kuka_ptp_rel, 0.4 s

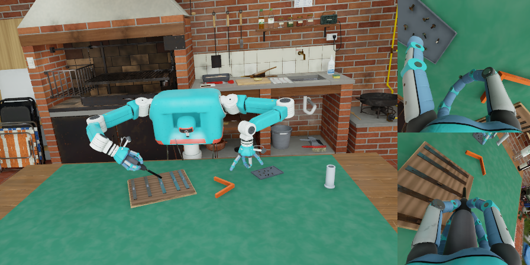R joints 72 56 -62 75 134 -73 16, 531 -168 927, -15 77 -62, 99 16 -3, 22, tips 0 -17 123, 16 0 123, 0 19 122, -20 0 123. L joints 52 83 -55 124 -94 81 77, 372 351 830, 0 -3 -100, 91 41 -1, 0, tips 0 6 111, 87 0 116, 0 -6 110, -87 0 116. Torso joints 363. Base. Camera 1813 335 1543, -93 -14 -33, -13 99 -7

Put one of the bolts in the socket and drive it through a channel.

R: PTP_REL {A1 -8.52, A2 -7.76, A3 4.54, A4 -11.29, A5 8.32, A6 -1.59, A7 9.56}
R: GRIP(7.6)
L: PTP_REL {A1 7.69, A2 -13.30, A3 -2.95, A4 -4.92, A5 -2.08, A6 4.64, A7 -34.66}
SET_torso({t1 -2.6})
